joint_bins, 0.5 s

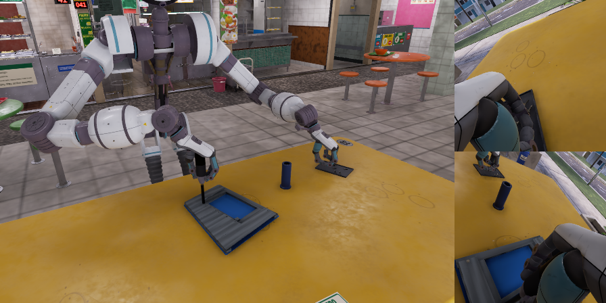R joints 62 43 -62 119 53 -64 11, 568 -26 902, -3 -1 -100, 57 82 -3, 24, tips 20 30 152, 34 72 153, 8 76 153. L joints 0 46 11 106 27 -57 42, 546 584 780, 8 -7 -99, -86 -51 -3, 0, tips 24 -50 132, 28 -67 134, 9 -56 79. Torso joints 519. Base. Camera 1529 -367 1458, -83 38 -42, 43 90 -3

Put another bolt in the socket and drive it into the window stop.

128 128 128 128 128 128 128 19 128 128 128 128 128 128 128 128 128 109 160 125 133 176 167 72 0 128 128 128 128 128 128 128 129 129 128 128 128 128
